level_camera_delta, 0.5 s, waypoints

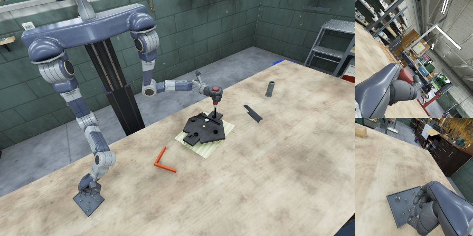R -509 781 343, -5 97 -23, -100 -7 -6, 1, tips 17 35 106, 18 59 108, 6 43 74, -10 41 66, -22 39 59. L 140 569 732, -8 -8 -99, -99 14 7, 0, tips 36 -64 103, 19 -34 73, 5 -33 73, -9 -29 69, -20 -28 67. Base. Camera 829, -8 68 73, 99 12 0

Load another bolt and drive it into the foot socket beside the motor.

R468526482492550496499i500500500m500500500r500500500l500500500 L500505500498500501501t498490494i501491481m500490481r499487479l498489479 B500500500
